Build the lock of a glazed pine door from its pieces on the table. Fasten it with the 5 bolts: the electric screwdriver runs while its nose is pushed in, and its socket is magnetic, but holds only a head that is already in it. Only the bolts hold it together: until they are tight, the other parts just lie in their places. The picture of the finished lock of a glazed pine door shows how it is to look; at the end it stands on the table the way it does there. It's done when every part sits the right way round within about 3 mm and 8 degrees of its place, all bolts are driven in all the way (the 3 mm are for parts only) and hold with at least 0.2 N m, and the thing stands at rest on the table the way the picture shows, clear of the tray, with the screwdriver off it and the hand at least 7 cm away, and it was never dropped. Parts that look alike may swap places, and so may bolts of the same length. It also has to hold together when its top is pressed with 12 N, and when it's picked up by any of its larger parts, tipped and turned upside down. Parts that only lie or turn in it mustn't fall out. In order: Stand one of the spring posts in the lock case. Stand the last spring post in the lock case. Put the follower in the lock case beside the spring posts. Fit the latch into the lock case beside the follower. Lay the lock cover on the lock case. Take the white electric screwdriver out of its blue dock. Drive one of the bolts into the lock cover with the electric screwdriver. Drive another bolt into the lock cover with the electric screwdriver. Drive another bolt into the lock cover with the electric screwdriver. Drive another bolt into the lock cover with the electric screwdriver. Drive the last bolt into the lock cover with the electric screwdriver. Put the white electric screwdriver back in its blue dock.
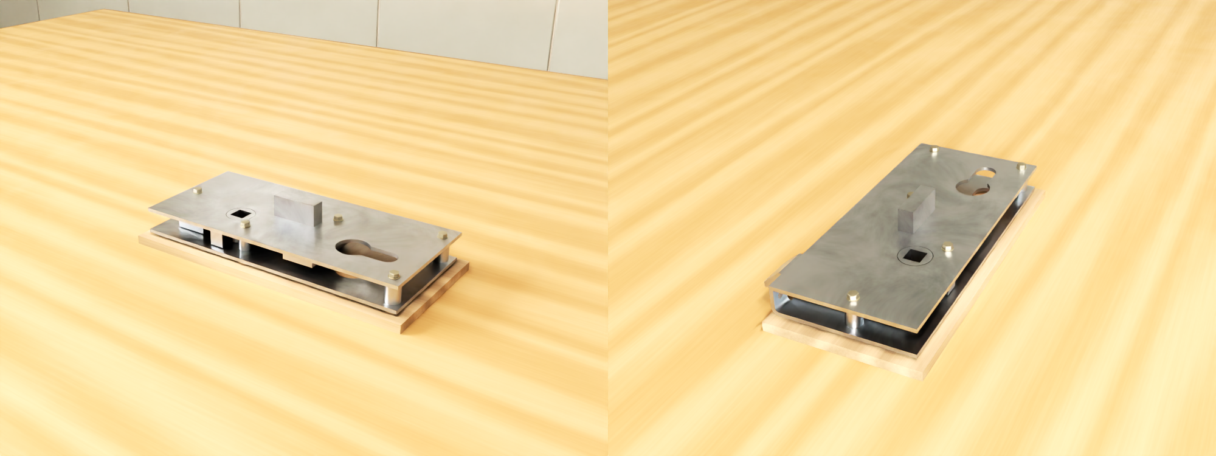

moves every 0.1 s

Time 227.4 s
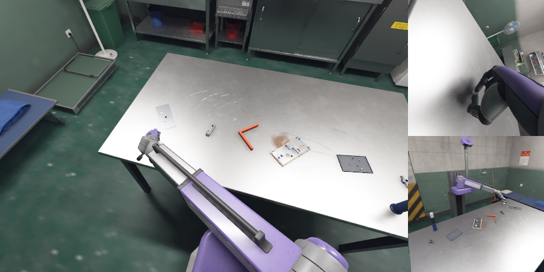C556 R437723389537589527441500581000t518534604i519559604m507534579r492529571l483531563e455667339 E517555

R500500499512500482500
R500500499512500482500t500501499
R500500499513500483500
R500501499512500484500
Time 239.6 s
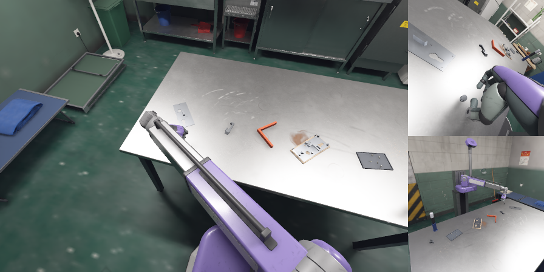C555 R469713395500600500598500522010t517527604i518569606m507536586r491531578l482532570e458656365 E517555

R499509501500503500500
R498513501500505500500
R497517502500505500500
R498518502500505501500
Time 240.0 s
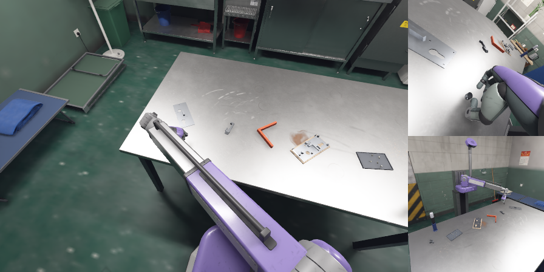C555 R468718396500600499599500516010t517527604i518569606m507536586r491531578l482532570e456660368 E517555

R499516502500504501500
R500512501
R500508500
R500505499
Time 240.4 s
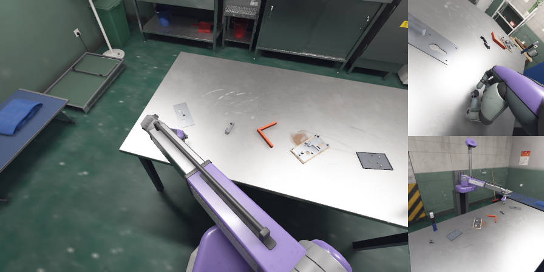C555 R468723397500600499599500513010t517527604i518569606m507536586r491531578l482532570e455665369 E517555

hold
hold
R501499500i500499499
Rt500504500i500496499
Rt500505500i500495499
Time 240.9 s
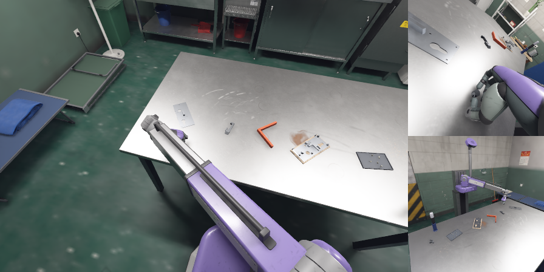C555 R468724397500600499599500513008t517529604i518566605m507536586r491531578l482532570e455666369 E517555

hold
Ri501495499
Ri501496499
Rt500502500i501496499
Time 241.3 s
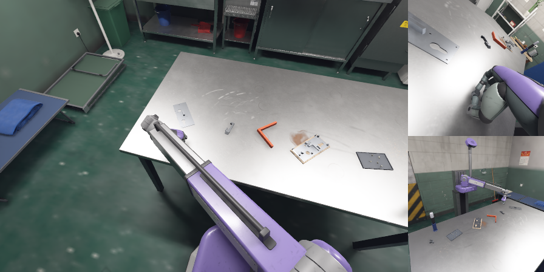C555 R468724397500600499599500513001t517532604i519561604m507536586r491531578l482532570e455666369 E517555

Rt500503500i500496499
Rt500504500i500496499
Rt500500499i500499500r500500499
Rt501502498i501497499m500499497r500499497l501499498
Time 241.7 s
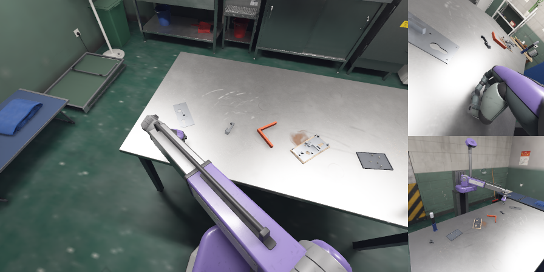C555 R468724397500600499599500513000t517533604i519559604m507536586r491531578l482532570e455666369 E517555

Rt501504497i501496498m500498496r500499496l502499496
Rt501505498i501495498m500498496r500499496
Rt500505498i501495497m500498496r500499496l502499496
Rm500498496r500499496l501499496
